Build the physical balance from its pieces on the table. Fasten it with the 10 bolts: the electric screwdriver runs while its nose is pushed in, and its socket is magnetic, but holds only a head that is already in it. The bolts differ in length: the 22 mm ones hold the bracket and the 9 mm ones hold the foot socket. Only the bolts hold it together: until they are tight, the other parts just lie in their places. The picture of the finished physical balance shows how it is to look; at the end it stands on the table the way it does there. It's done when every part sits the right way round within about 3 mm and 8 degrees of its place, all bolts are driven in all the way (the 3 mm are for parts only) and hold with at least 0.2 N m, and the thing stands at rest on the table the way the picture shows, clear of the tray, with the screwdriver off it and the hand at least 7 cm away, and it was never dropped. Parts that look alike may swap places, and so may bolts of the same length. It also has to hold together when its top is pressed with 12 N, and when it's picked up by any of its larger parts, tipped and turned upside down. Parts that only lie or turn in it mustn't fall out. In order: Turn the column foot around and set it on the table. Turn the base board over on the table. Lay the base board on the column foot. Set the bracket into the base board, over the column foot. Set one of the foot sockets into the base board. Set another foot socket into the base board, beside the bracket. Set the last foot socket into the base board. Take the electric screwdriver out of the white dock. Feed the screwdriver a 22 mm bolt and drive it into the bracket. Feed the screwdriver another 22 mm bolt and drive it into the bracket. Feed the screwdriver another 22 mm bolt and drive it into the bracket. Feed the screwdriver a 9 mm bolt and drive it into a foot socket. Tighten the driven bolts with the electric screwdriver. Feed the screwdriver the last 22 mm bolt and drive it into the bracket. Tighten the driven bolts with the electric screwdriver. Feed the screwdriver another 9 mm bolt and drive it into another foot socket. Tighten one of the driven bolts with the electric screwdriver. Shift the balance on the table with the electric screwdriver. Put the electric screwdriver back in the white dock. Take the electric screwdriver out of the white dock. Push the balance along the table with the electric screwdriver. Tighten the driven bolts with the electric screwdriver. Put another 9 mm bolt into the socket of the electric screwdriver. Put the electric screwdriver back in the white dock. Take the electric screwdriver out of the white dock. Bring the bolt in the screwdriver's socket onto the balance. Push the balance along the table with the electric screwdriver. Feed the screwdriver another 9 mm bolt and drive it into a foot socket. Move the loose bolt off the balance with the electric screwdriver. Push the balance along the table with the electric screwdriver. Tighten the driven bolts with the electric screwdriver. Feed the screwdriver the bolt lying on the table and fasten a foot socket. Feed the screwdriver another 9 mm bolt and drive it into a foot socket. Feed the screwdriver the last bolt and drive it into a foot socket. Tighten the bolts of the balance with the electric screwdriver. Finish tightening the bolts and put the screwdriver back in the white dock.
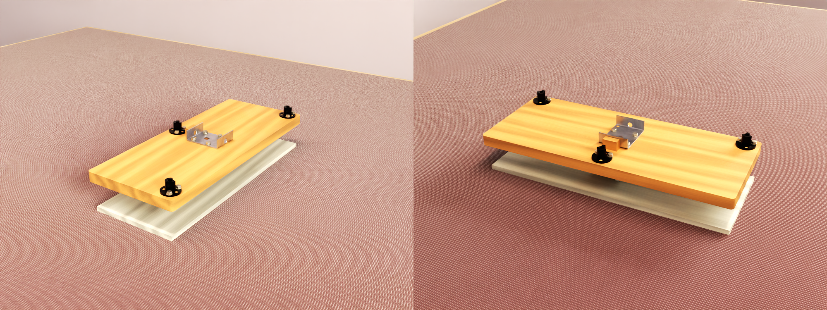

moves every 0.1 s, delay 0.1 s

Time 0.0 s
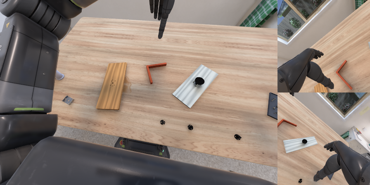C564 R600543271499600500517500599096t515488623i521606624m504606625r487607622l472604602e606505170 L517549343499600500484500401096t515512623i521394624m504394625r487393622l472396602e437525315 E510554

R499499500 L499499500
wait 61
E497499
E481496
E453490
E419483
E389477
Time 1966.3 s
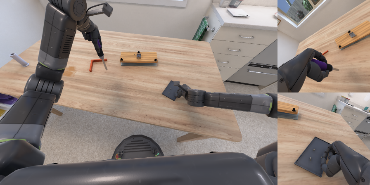C558 R562636337474595519556499583000t517539606i519551608m506544566r490542559l479541554e626561276 L447569364496600495519496402023t515474624i523436625m507436625r490457556l478458551e410573303 E497553

Lm499511495
R499499499
R497499499501499500500 L501498497500500498500
R493499499501498500500 L504499494500499495500t502477493
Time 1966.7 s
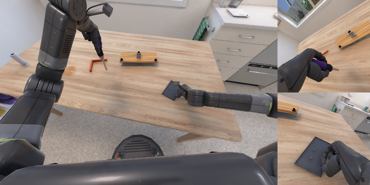C558 R562636337474595519556499583000t517539606i519551608m506544566r490542559l479541554e626561276 L447569364497600495519496402023t515474624i523436625m506436625r490457556l478458551e410573303 E497553

R486498499500496500500 L508500489499499490500e497506497
R481498500500495500500 L512501485498498486500e492506494
R475498501500493501500 L515504480498498481500e486509490
R471498501501491501500e489502517 L517508478498498477500e482514485
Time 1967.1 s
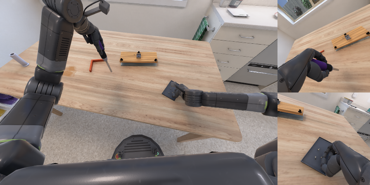C558 R555636338473595517550499587000t517539606i519551608m506544566r490542559l479541554e624562280 L453571359515599494520491402023t515474624i523436625m506436625r490457556l478458551e408576300 E497553

R468499501501490501500 L515516477497497475500e478521478
R467499501501490501500 L512522479497497474500e474525471
R466499501500490502500 L507532480496497473500e473533461
R465499501500489502500t501503498 L503539480496497472500
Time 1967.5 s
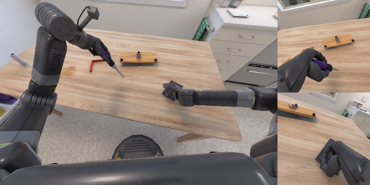C558 R544636338469594514539499592000t517539606i519551608m506544566r490542559l479541554e620563286 L459578351545589492519482403023t515474624i523436625m506436625r490457556l478458551e401583293 E497553

R465498500501489501500 L500545481497497472500
R465499499501490501500 L500549482497497473500
R465498499501490501500 L499550483498498475500
R466499500500490502500e481502519 L500547485499498478500
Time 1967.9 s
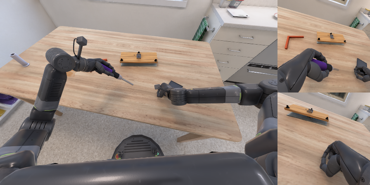C558 R530636338466593510525499597000t518539606i519551608m506544566r490542559l479541554e614566293 L461597344575566491514472405023t515474624i523436625m506436625r490457556l478458551e395602272 E497553

R466499501500490502500 L502543488500499481500t501477493
R466500502500490501500 L505537491502500484500
R469502501501491501500 L506530494504501489500
R473504499501492501500 L506526497505502492500
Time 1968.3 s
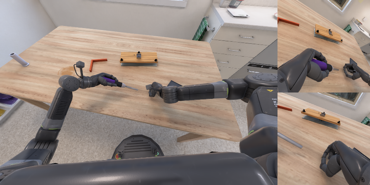C558 R516636339463593505511499599000t518539606i519551608m506544566r490542559l479541554e606567300 L463613340589545492507470405023t515474624i523437625m506436625r490457556l478458551e398614252 E497553

R480504499501494501500 L505521498506502494500
R485504499500495501500e489501507 L505519498506502494500
R492504500 L505516498505502495500
R496503500 L504513499504502496500
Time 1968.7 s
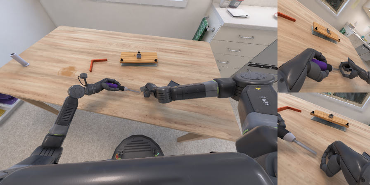C558 R508638339462592502503498600000t518539606i519551608m506544566r490542559l479541554e600569304 L465622339593537492501477403023t515474624i523437625m506436625r490457556l478458551e403619245 E497553

R500502500 L503508499503501497500
L502504499
R501498499 L501501499501500500500
L501499499
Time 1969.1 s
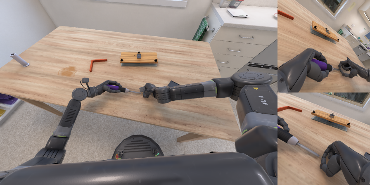C558 R507639339462592502503499600000t518539606i519551608m506544566r490542559l479541554e599569305 L466625340594534492499481402023t515474624i523437625m506436625r490457556l478458551e405621243 E497553

hold
R500500499
hold
hold
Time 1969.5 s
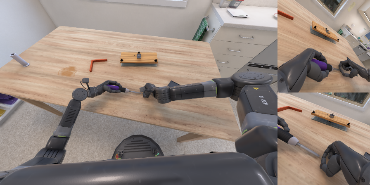C558 R507639339462592502503499600000t518539606i519551608m506544566r490542559l479541554e599569305 L466626340594534493499481402023t515474624i523437625m506436625r490457556l478458551e405621243 E497553

R500498499
hold
hold
R500500500
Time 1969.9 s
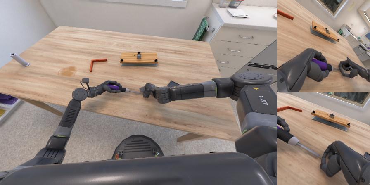C558 R507639339462592502503499600000t518539606i519551608m506544566r490542559l479541554e599569305 L467625340594534493499481402023t515474624i523437625m506436625r490457556l478458551e405621243 E497553

hold
R501499499
hold
R500498499
